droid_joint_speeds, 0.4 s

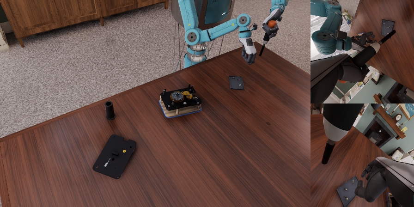R joints 37 8 -34 106 -4 -104 49, 517 -127 893, -4 1 -100, 95 -32 -4, 5, tips 17 33 107, 18 61 108, 6 44 74. L joints 83 31 -82 103 51 -27 -62, 580 -37 1061, 91 -33 -27, 39 89 23, 0, tips 37 -65 102, 19 -34 74, 5 -34 72. Torso joints 309. Base. Camera 1154 -1163 1698, -58 39 -72, 56 83 0

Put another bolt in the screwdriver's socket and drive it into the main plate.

[-0.04, 0.01, 0.00, -0.02, -0.01, 0.06, 0.01, 0.95, 0.000, 0.000, 0.000, 0.000, 0.000, 0.000, 0.000, 0.000, 0.000, 0.00, 0.00, 0.00, 0.00, 0.00, 0.00, 0.00, 1.00, 0.000, 0.000, 0.000, 0.002, 0.000, -0.002, 0.001, 0.000, 0.002, 0.000, 0.000, 0.000, 0.000]
